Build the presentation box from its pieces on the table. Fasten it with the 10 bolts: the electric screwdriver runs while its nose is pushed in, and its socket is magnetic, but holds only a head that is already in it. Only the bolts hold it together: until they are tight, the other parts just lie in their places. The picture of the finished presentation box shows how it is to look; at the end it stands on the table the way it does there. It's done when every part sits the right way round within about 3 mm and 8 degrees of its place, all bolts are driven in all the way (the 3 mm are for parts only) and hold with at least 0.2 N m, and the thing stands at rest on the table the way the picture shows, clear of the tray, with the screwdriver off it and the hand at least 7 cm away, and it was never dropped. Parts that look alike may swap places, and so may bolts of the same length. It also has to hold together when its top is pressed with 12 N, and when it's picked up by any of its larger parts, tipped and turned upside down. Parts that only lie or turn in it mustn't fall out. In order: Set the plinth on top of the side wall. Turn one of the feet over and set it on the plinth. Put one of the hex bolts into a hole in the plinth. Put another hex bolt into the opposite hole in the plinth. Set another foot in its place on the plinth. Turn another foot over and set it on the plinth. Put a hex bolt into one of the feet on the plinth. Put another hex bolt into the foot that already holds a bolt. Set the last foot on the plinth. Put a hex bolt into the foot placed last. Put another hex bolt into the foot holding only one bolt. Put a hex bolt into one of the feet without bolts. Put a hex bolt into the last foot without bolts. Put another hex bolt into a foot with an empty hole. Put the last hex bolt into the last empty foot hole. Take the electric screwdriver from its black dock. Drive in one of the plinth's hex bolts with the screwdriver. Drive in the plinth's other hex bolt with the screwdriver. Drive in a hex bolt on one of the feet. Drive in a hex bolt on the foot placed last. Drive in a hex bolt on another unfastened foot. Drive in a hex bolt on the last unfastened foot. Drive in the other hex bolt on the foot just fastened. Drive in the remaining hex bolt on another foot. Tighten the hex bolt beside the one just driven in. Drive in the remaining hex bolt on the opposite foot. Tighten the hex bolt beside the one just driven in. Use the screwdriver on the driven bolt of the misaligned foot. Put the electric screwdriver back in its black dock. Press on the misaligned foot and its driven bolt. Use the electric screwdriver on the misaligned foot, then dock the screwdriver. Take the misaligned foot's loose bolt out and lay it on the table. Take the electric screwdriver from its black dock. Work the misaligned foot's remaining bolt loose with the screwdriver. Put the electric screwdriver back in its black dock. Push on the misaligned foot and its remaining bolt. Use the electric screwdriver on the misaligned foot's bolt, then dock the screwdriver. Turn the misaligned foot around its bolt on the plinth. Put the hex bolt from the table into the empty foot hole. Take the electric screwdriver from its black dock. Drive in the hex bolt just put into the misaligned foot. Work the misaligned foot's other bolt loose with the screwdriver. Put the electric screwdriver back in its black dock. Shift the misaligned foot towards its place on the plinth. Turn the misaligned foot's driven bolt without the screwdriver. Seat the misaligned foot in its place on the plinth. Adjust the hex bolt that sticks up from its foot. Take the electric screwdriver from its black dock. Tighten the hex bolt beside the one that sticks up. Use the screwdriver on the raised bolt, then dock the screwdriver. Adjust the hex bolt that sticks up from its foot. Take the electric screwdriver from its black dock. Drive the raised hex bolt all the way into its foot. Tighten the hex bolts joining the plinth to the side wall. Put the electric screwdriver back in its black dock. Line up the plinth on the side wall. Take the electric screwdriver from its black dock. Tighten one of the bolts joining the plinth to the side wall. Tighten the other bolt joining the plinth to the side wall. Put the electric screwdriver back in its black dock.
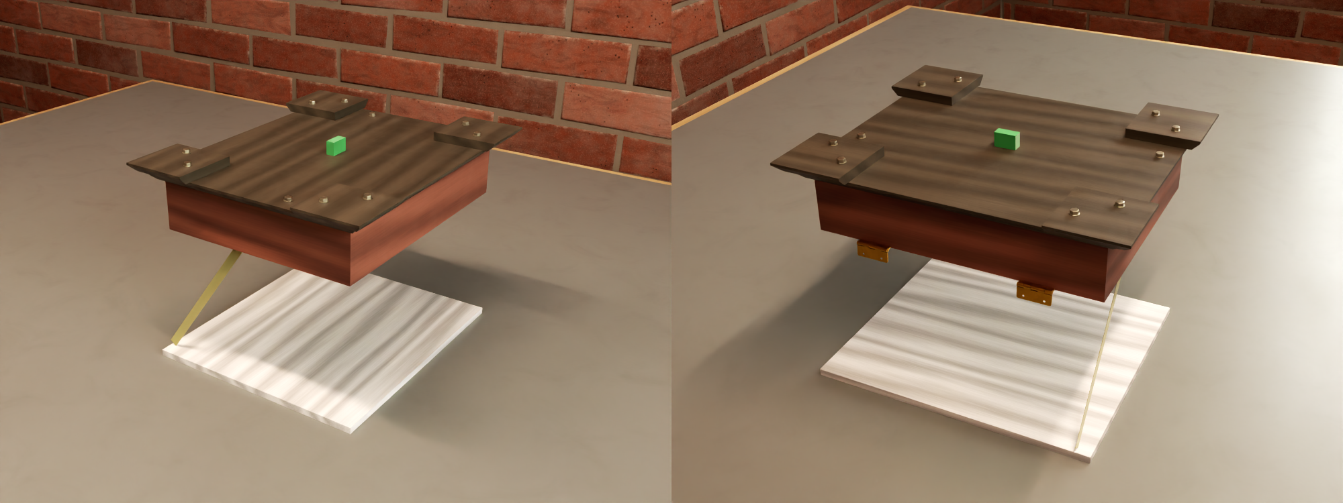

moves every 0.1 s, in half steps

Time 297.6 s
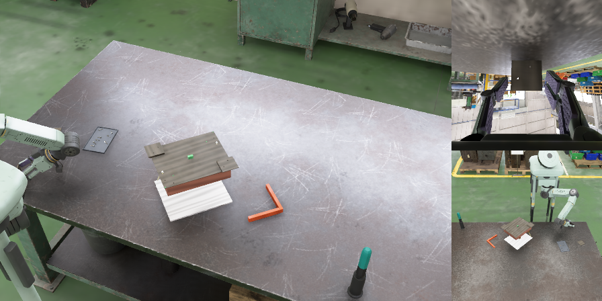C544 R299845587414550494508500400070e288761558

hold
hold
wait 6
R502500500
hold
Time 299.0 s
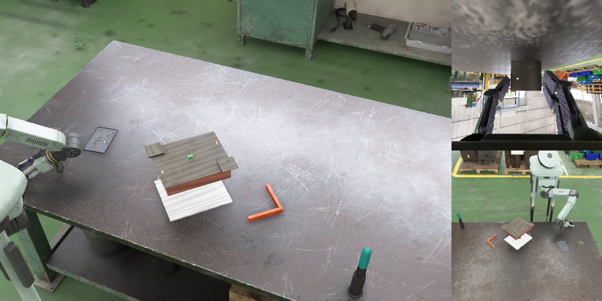C544 R300846587413549494507500400059e289762558

hold
hold
hold
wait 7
R500496500
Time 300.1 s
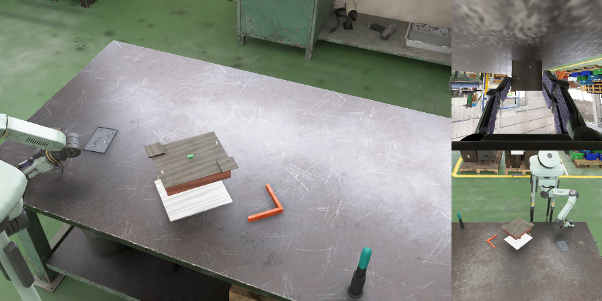C544 R300846587413549494507500400058e289762558

R500490500
R504478499
R513464496502500498500
R529454491503500491500
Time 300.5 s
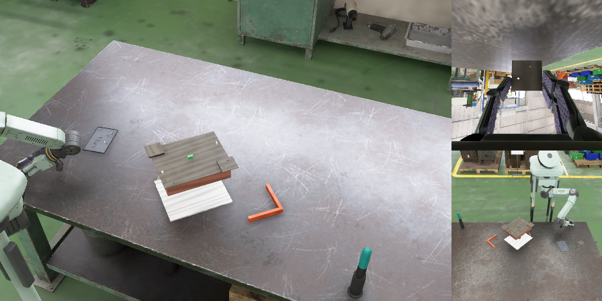C544 R301841587413549494507501400058e289759557

R548450484506498485500
R565450479507498481500
R583452474510498476500
R590458470509498472500
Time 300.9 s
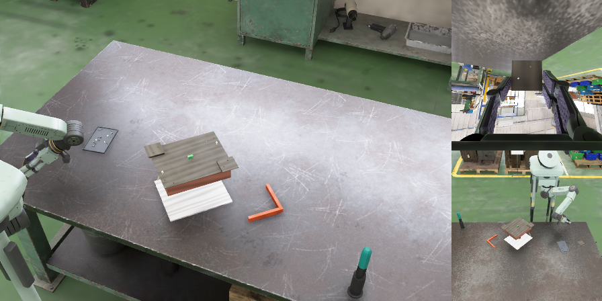C544 R314831583421561497508505400058e289751553

R594460470509498472500
R596458469509496470500
R596458469509496470500
R594456468509496470500
